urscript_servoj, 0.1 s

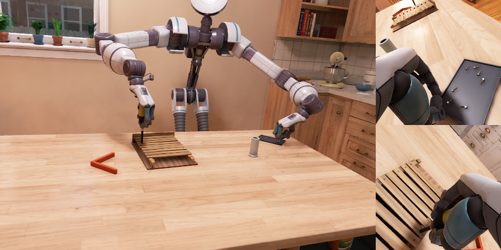R joints 87 69 -77 90 77 -51 2, 742 -497 143, -10 -10 -99, 94 32 -13, 20, tips 22 39 153, 34 78 155, 9 80 154. L joints 72 41 -56 68 100 -79 -70, 731 272 32, -18 -1 -98, -7 100 0, 0, tips 24 -49 133, 28 -64 135, 9 -55 87. Torso joints 489. Base. Camera 2050 -702 539, -91 30 -29, 29 96 8
servoj([1.5199, 1.2108, -1.3388, 1.5641, 1.3411, -0.8826, 0.0279]) # right
rq_move(213) # right
set_thumb([0.022, 0.039, 0.153]) # right
set_index([0.034, 0.078, 0.155]) # right
set_middle([0.009, 0.080, 0.154]) # right
servoj([1.2554, 0.7192, -0.9708, 1.1815, 1.7405, -1.3874, -1.2137]) # left
rq_move(255) # left
set_thumb([0.024, -0.049, 0.133]) # left
set_index([0.028, -0.064, 0.135]) # left
set_middle([0.009, -0.055, 0.087]) # left
set_torso([0.489])
set_base([0.000, 0.000, 0.0000])

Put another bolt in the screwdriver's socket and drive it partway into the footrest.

servoj([1.5176, 1.2105, -1.3386, 1.5620, 1.3450, -0.8787, 0.0252]) # right
rq_move(245) # right
set_thumb([0.022, 0.063, 0.145]) # right
set_index([0.032, 0.069, 0.152]) # right
set_middle([0.008, 0.067, 0.149]) # right
servoj([1.2554, 0.7188, -0.9710, 1.1806, 1.7404, -1.3875, -1.2140]) # left
set_thumb([0.024, -0.051, 0.132]) # left
set_index([0.028, -0.063, 0.135]) # left
